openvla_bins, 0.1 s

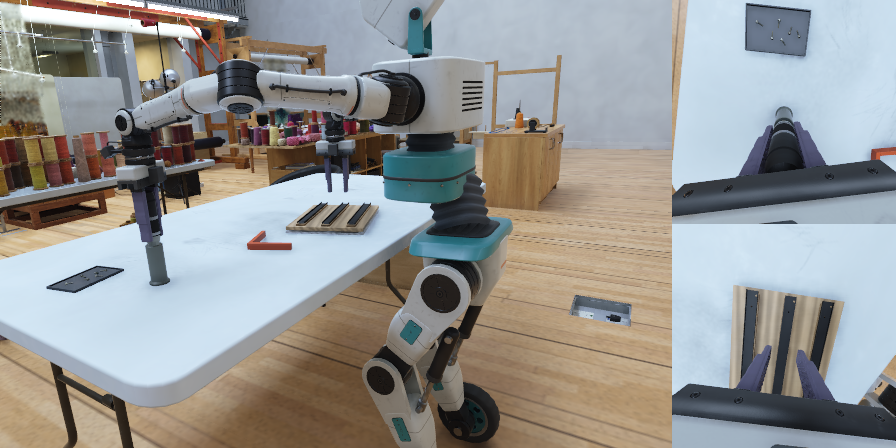R 7 -124 1588, 5 96 26, 97 2 -26, 46. L -435 23 1074, 5 96 26, 13 -27 96, 37. Base. Camera 409, -5 -96 -26

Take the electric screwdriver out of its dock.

128 128 128 128 128 128 92 128 125 127 128 128 128 20 128 128 128
